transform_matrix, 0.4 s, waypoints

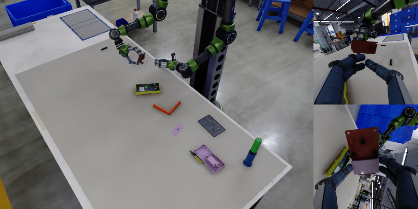R 477 -114 926, -38 90 -22, -35 8 93, 56, tips 0 -37 145, 12 36 147, -12 37 146. L 383 -25 915, 55 -83 -3, -80 -52 -29, 0, tips 0 6 140, 12 -9 143, -12 -8 143. Base. Camera 1230 1131 1995, -41 -56 -73, -81 59 0
right matrix: -0.855 -0.349 -0.384 0.477 -0.437 0.083 0.896 -0.114 -0.281 0.933 -0.223 0.926; gripper: 0.056; thumb: 0.000 -0.037 0.145; index: 0.012 0.036 0.147; middle: -0.012 0.037 0.146
left matrix: -0.229 -0.804 0.550 0.383 -0.188 -0.517 -0.835 -0.025 0.955 -0.294 -0.033 0.915; gripper: 0.000; thumb: 0.000 0.006 0.140; index: 0.012 -0.009 0.143; middle: -0.012 -0.008 0.143
base: 0.000 0.000 0.000

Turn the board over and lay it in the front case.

right matrix: -0.853 -0.311 -0.420 0.459 -0.396 -0.139 0.908 -0.092 -0.341 0.940 -0.004 0.940; gripper: 0.041; thumb: 0.000 -0.027 0.143; index: 0.012 0.027 0.146; middle: -0.012 0.030 0.145
left matrix: -0.307 -0.813 0.494 0.383 -0.145 -0.473 -0.869 -0.053 0.941 -0.339 0.027 0.919; gripper: 0.012; thumb: 0.000 0.015 0.145; index: 0.012 -0.014 0.147; middle: -0.012 -0.014 0.147
base: 0.000 0.001 0.000
